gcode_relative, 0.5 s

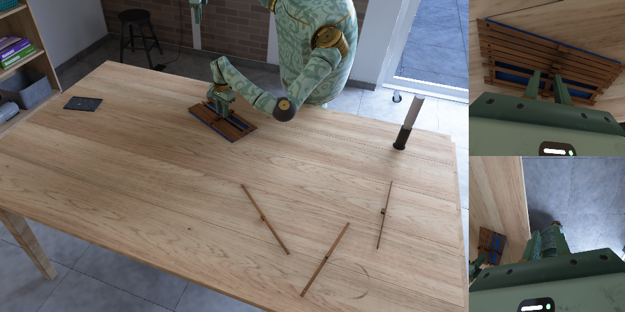R 490 -320 267, 1 0 -100, -45 -89 0, 27. L 519 147 54, 1 -1 -100, 46 -89 1, 27. Base. Camera 863 1333 948, -23 -69 -68, -95 32 1

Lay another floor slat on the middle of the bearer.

T2 G91 G1 X11.1 Y107.7 Z3.1 A0.1 B0.2 C17.8 S30.8
